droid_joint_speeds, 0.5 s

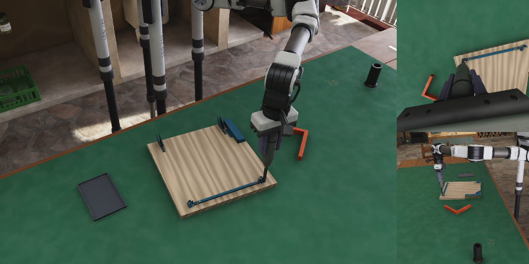R joints 8 100 97 80 79 85 -47, 646 -437 155, 0 0 -100, -64 -77 0, 35. Torso joints 625. Base. Camera 825 -1199 896, -34 66 -67, 89 46 0

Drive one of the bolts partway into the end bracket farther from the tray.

[0.00, 0.01, -0.01, 0.00, -0.01, 0.01, 0.00, 1.00, 0.000, 0.000, 0.000, 0.000]
